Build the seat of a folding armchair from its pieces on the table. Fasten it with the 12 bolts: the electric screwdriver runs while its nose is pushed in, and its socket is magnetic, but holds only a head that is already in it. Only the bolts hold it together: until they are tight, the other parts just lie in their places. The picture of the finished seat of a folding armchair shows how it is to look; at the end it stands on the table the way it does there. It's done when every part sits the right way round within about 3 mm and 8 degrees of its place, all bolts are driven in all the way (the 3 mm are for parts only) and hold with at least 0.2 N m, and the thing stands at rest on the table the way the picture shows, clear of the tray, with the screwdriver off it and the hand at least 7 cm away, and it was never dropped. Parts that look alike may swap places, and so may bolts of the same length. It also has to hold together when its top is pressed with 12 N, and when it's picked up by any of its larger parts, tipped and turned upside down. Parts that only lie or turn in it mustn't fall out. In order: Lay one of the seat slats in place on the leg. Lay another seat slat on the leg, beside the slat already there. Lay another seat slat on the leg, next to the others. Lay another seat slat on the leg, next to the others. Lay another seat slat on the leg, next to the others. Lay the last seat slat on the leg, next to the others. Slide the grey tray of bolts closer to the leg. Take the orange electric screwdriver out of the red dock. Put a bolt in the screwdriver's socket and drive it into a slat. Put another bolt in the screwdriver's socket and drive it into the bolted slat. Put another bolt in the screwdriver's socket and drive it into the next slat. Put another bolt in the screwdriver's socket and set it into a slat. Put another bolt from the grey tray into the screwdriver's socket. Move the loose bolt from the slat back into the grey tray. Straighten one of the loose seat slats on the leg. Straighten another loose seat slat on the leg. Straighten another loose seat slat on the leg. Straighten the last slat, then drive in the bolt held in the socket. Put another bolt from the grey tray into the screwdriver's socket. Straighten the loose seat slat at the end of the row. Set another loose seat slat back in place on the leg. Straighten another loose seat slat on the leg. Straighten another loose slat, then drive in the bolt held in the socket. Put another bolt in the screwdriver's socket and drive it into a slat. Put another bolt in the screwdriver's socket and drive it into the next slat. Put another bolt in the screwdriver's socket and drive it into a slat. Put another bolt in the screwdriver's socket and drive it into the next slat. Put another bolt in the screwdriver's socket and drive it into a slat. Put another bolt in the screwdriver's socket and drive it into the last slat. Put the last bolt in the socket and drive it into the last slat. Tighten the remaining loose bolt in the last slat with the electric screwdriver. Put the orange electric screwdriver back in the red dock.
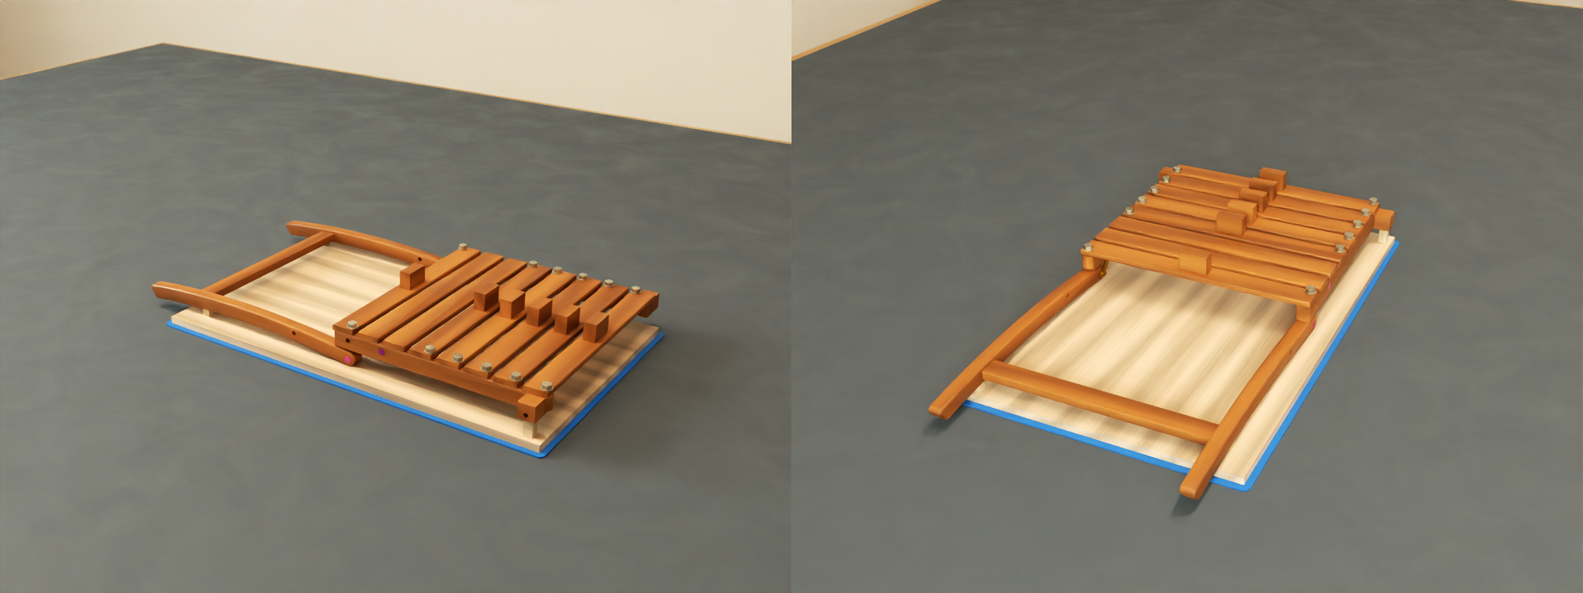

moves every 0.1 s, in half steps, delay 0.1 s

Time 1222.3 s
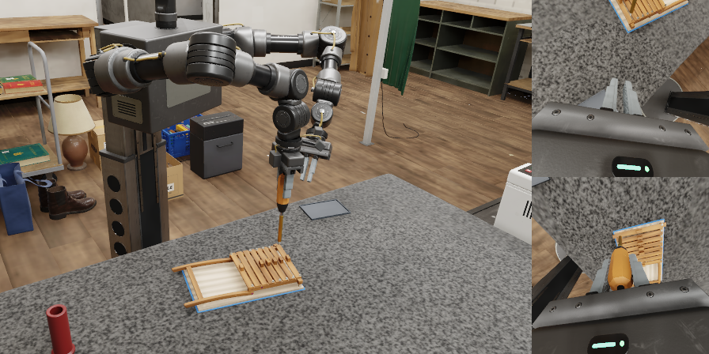C527 R519654543497600499536500407032e474559514 L541667601483588455406500535012e561574685

L521464589567500475500
R500498500 L518464578561500478500
L516470560546500483500e480444436
L512478537531500487500
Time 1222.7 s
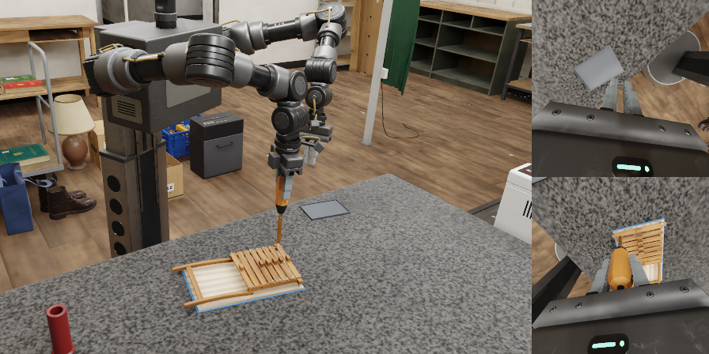C527 R519654543497600499536500407032e474559514 L545660616497600492406500535012e557557672

L506488521517500494500e494492475
hold
hold
L500500500502500500500
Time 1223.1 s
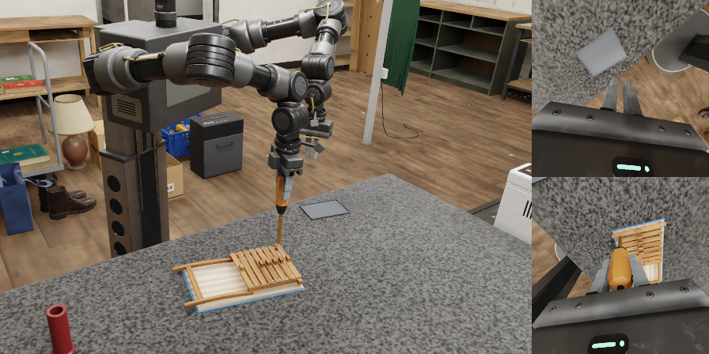C527 R519654543497600498536500407032e474559514 L546659619500600499406500535012e557556669

hold
hold
hold
hold
hold
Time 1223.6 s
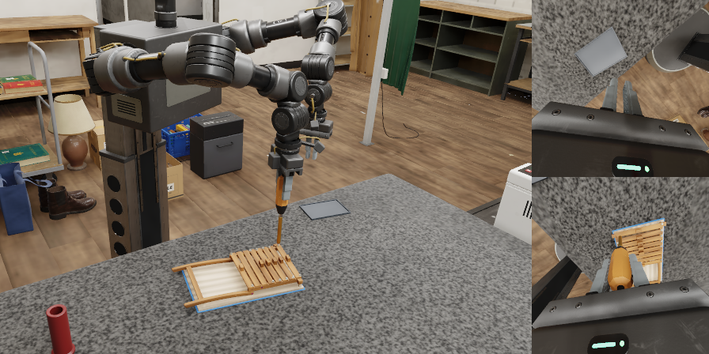C527 R519654543497600499536500407032e474559514 L546659619499600500406499535012e557556669

hold
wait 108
R498498502
R495500508
R493502511
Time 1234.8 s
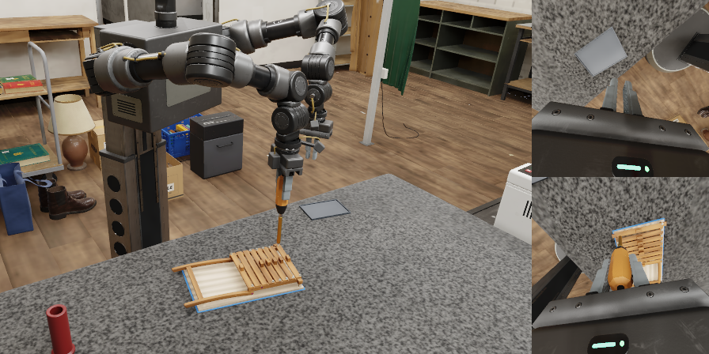C527 R519654543497600499536500407032e474559514 L546659619499600500406499535012e557556669

R495502514
R497504514
hold
R500502504
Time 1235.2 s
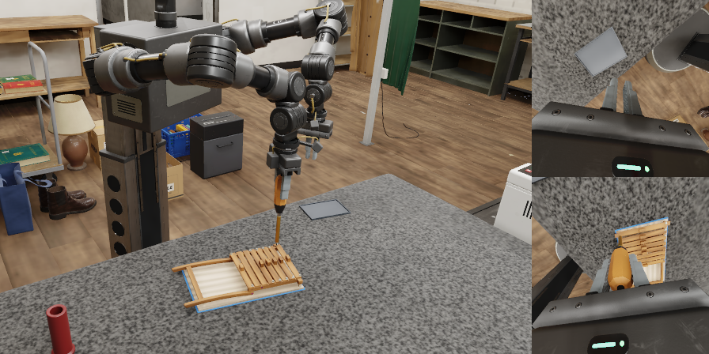C527 R518655545497600498536500407032e475560515 L546659619499600500406499535012e557556669

R500500500
hold
R502500500
hold
